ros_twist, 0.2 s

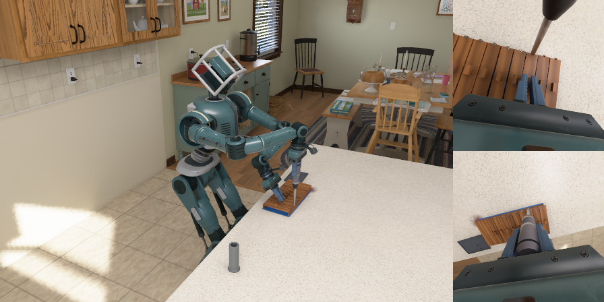R 529 -109 206, 0 1 -100, -6 -100 -1, 32. L 463 -106 48, 59 -2 -80, -4 -100 0, 7. Base. Camera 1035 -1652 985, -45 80 -39, 87 49 0

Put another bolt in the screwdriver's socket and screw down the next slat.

right_twist: {linear: {x: -0.002, y: 0.005, z: 0.082}, angular: {x: 0.00, y: 0.00, z: 0.00}}
right_gripper: {position: 0.000}
left_twist: {linear: {x: 0.000, y: 0.000, z: 0.000}, angular: {x: 0.00, y: 0.00, z: 0.00}}
left_gripper: {position: 0.022}
cmd_vel: {linear: {x: 0.000, y: 0.000}, angular: {z: 0.00}}
